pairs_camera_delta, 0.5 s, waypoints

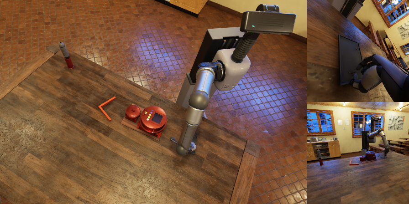R 208 291 1206, -11 52 84, 86 -38 35, 6, tips 14 26 90, 15 53 92, 5 37 62, -8 34 56. Base. Camera 1168, 10 -51 -85

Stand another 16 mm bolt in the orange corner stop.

position x=-3 y=+5 z=+8 rotation rx=+0.1 ry=+0.2 rz=+0.0 grip=+1 thumb thumb_x=+0 thumb_y=-1 thumb_z=+0 index index_x=+0 index_y=+0 index_z=+0 middle middle_x=+0 middle_y=+0 middle_z=+0 ring ring_x=+0 ring_y=+0 ring_z=+0 | base forward=+0 left=+0 turn_left=+0.0
